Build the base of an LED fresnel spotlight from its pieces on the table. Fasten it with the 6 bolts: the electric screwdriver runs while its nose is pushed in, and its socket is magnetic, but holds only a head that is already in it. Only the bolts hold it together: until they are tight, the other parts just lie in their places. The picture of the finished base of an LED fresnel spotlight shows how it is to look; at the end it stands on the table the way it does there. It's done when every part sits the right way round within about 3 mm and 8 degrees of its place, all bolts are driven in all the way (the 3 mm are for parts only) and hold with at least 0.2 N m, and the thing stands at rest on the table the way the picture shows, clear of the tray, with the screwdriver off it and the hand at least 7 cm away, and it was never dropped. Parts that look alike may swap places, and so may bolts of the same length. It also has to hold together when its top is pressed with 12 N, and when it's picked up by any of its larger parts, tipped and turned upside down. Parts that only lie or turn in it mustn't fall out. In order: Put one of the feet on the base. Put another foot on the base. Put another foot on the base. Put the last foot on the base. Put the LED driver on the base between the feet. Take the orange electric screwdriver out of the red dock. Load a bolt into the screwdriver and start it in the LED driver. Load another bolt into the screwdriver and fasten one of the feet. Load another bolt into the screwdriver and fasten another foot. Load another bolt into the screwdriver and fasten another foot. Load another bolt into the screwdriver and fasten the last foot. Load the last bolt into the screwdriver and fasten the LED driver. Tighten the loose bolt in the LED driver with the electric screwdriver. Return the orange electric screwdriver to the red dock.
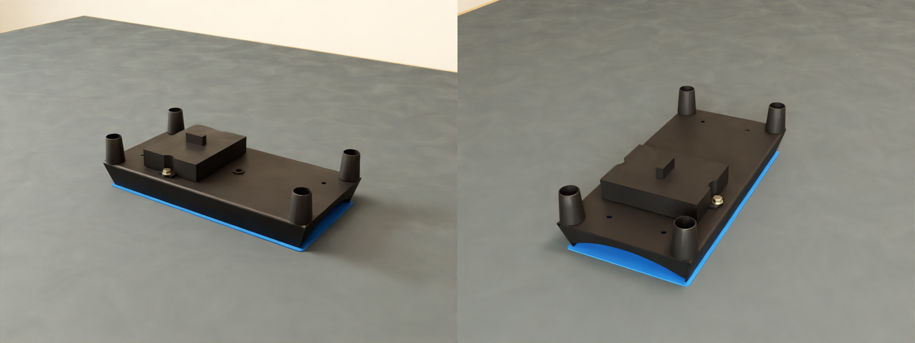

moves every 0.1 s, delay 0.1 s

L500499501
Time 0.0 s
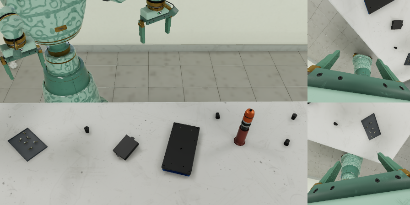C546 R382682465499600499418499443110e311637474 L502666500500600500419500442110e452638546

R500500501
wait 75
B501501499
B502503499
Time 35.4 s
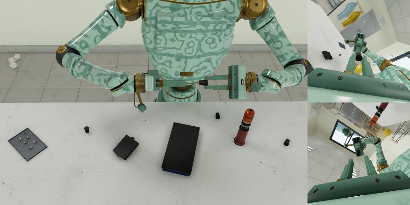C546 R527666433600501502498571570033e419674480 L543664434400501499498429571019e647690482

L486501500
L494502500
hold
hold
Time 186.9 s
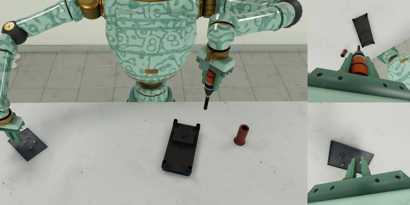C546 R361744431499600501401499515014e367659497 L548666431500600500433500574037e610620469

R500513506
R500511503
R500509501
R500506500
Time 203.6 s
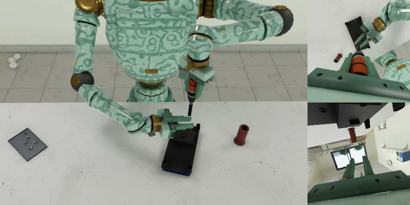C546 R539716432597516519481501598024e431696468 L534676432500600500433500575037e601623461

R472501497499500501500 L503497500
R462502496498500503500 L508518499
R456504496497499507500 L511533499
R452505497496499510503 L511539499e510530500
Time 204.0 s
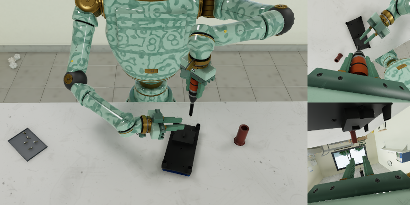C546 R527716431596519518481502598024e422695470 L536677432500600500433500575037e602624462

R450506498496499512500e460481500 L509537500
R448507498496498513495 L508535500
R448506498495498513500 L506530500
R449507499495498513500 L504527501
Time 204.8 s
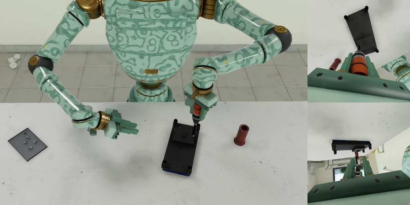C546 R483722428582555516476508597022e391679474 L541705431500600500433500575037e607642462

R447506499495498514500
R446506499495498514494
R447506498496497514500
R448506498496497514500
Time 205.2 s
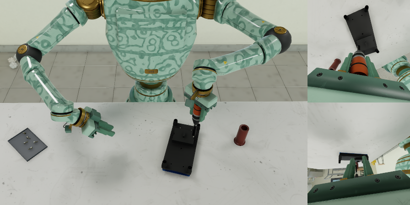C546 R459725427569571513473509596019e381671479 L541705431500600500433500575037e607642462

R448505498496498513500
R446504498496498513500
R446505498496497514500
R448504499497497514503
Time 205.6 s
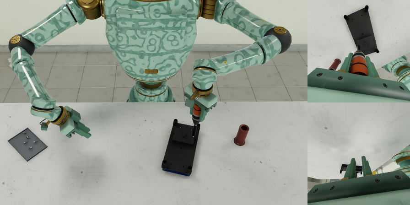C546 R436727426553584510467509594019e375665484 L541705431500600500433500575037e607642462

R447504499497498514500
R446504499496498514495
R447504498496497513500
R447503497497497513500
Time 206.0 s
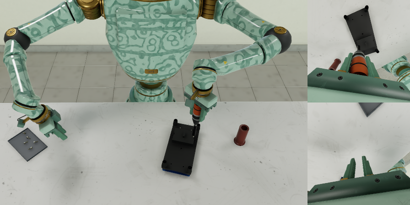C546 R412729425535594507462507592015e371660489 L541705431500600500433500575037e607642462

R447503498497497514500
R446505498497497514500
R449508498497498513500
R453512498497498512500
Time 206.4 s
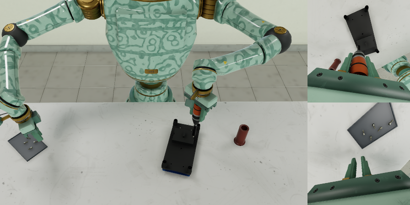C546 R388731424515599504457503590015e369658491 L541705431500600500433500575037e607642462

R464519498498498510500
R475525499499499507500
R487523500499499504500
R496517500
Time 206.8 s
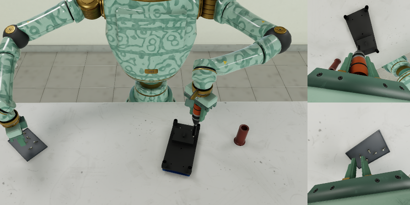C546 R373737423502600502455499589015e370661491 L541705431500600500433500575037e607642462

R500510500
R501504500
hold
hold
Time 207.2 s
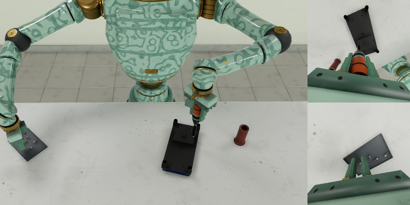C546 R370744423499600501454499589015e371663490 L541705431500600500433500575037e607642462

hold
hold
hold
hold
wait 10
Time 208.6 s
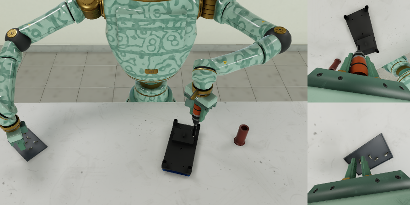C546 R370744423499600501454499589015e371663490 L541705431500600500433500575037e607642462

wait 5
R501501501500500500503 L500499501
R504506503 L503503502
R508510505500500500495 L507506504
R507512504e501501499 L507508503
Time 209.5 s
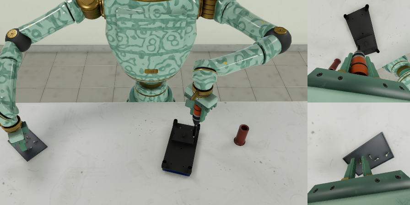C546 R372746424499600501454499589016e371663490 L542707432500600500433500575037e607643463

R504512503 L504509502
R502510501 L502510501
R501508500 L501508500
R500505500 L501506500
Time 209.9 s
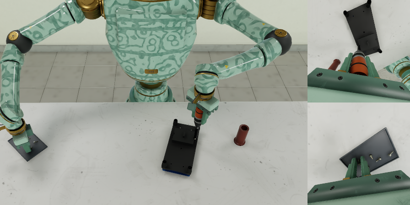C546 R373751424499600501454499589013e372664490 L544711432500600500433500575037e609646464

L500504501
hold
L499500500
hold
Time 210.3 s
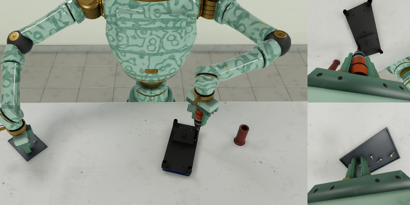C546 R373751424500600501454499589013e372665489 L544713432500600500433500575037e608647464

R500501501500500500487
hold
hold
R499501501
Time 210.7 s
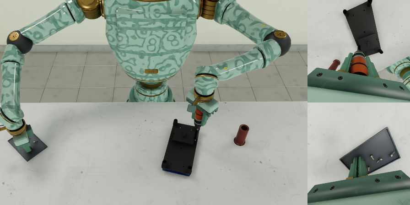C546 R374751424500600501454499589003e372665490 L544713432500600500433500575037e608647464

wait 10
L499499501
hold
L499500501
hold
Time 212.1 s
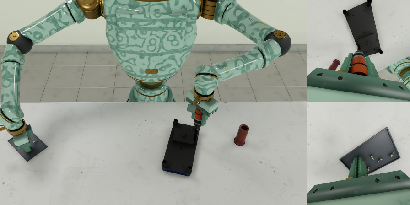C546 R373751424500600501454499589003e372665490 L544713433500600499433501575037e608647464

hold
L499501500
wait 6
L499499501
hold
hold
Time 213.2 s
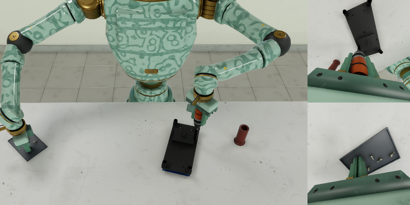C546 R373751424500600501454499589003e372665490 L543713433500600500433501575037e608647464

L500500500
hold
L500499500
hold
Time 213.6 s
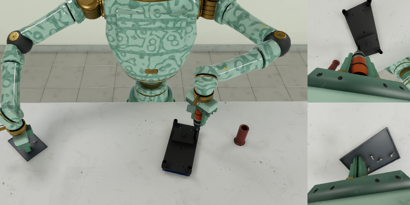C546 R373751424500600501454499589003e372665490 L543713433500600500433500575037e608647464

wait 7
L500500500
L500501500
L500501500
L500501500
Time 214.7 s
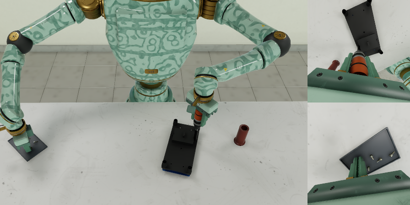C546 R373751424500600501454499589003e372665490 L543714433500600500433500575037e608648464

L500502500
hold
hold
hold
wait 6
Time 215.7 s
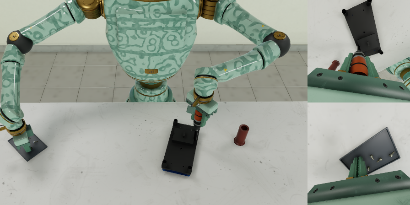C546 R373751424500600501454499589003e372665490 L543715433500600500433500575037e608648464

L500500500
hold
L500500501
hold
L499500501
